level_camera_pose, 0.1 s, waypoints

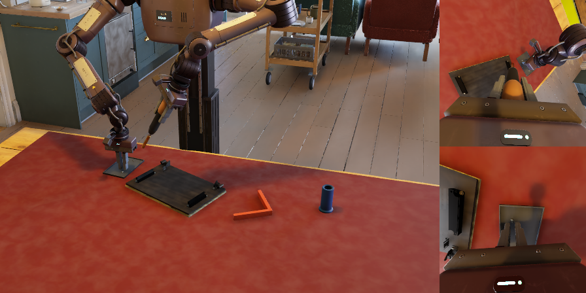R -375 981 1733, 0 100 0, -96 0 26, 10. L -204 712 1601, -48 87 14, -42 -37 83, 34. Base. Camera 1007, 0 46 89, 100 1 0
R406745683500600500404500526010 L449678650452587514458463583034 B500500500

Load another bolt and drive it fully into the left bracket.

R406746683500600500403500526010 L449678650452587514458463583000
